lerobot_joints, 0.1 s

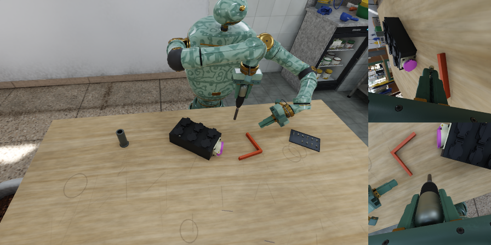R joints 120 10 -83 88 -118 125 46, 480 7 279, 1 0 -100, -16 -99 0, 34. L joints 60 58 -56 106 130 -65 30, 498 156 87, 5 -82 -57, 25 57 -78, 3. Torso joints 216. Base. Camera 1116 -328 797, -69 8 -72, 12 99 1
{"right_j1.pos": 120.4, "right_j2.pos": 9.9, "right_j3.pos": -82.5, "right_j4.pos": 87.9, "right_j5.pos": -118.1, "right_j6.pos": 125.2, "right_j7.pos": 45.9, "right_grip.pos": 31, "left_j1.pos": 59.7, "left_j2.pos": 58.0, "left_j3.pos": -56.5, "left_j4.pos": 105.7, "left_j5.pos": 130.4, "left_j6.pos": -64.5, "left_j7.pos": 30.5, "left_grip.pos": 3, "t1.pos": 216.2, "forward.pos": 0.0, "left.pos": 0.0, "turn_left.pos": 0.0}

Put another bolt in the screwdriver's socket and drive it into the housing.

{"right_j1.pos": 120.5, "right_j2.pos": 9.9, "right_j3.pos": -82.5, "right_j4.pos": 87.8, "right_j5.pos": -118.1, "right_j6.pos": 125.3, "right_j7.pos": 45.8, "right_grip.pos": 22, "left_j1.pos": 59.1, "left_j2.pos": 57.4, "left_j3.pos": -58.3, "left_j4.pos": 105.9, "left_j5.pos": 133.7, "left_j6.pos": -58.9, "left_j7.pos": 44.2, "left_grip.pos": 4, "t1.pos": 216.3, "forward.pos": 0.0, "left.pos": 0.0, "turn_left.pos": 0.0}
